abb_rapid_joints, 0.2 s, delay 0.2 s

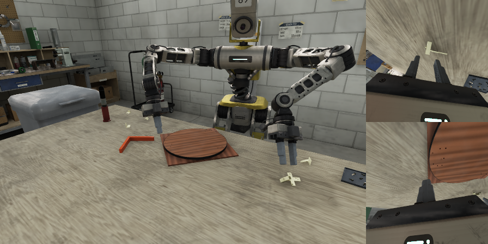R joints 103 48 -124 84 -66 42 -23, 564 -243 98, 31 34 -89, -73 68 0, 0. L joints 98 40 -123 92 -127 56 -60, 590 269 75, 56 21 -80, -66 70 -28, 37. Torso joints 360. Base. Camera 1301 225 481, -84 -40 -37, -42 91 -4
T_ROB_R: MoveAbsJ [103.1,47.8,-124.0,83.5,-66.4,41.6,-23.0], vmax, fine, tool0;
T_ROB_R: g_MoveTo 0.0;
T_ROB_L: MoveAbsJ [97.9,40.3,-123.1,91.7,-126.9,55.6,-60.3], vmax, fine, tool0;
T_ROB_L: g_MoveTo 37.1;
Set_torso [359.8];
Set_base [0.0,0.0,0.0];

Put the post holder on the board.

T_ROB_L: MoveAbsJ [97.5,40.5,-123.0,91.2,-128.5,55.6,-58.5], vmax, fine, tool0;
T_ROB_L: g_MoveTo 34.1;
Set_base [-0.1,0.0,0.0];
